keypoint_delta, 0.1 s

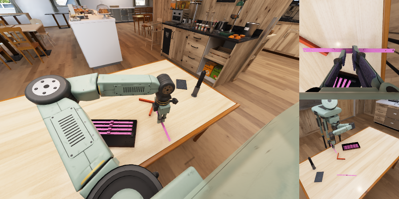R 61 491 333, 0 100 1, 30 1 -95, 17. Base. Head -30 45. Camera 577, 0 71 71, 100 0 0

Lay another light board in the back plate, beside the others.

R454500486496500490504500505 B500500500
